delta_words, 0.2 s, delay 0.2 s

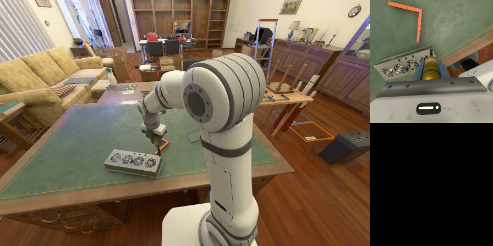R -148 505 418, 0 100 0, 93 0 -36, 32. Base. Camera 709, 0 66 75, 100 0 0

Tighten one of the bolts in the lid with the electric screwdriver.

R left 1 down 4 near 1 tipaway 0 close 32 B500500500
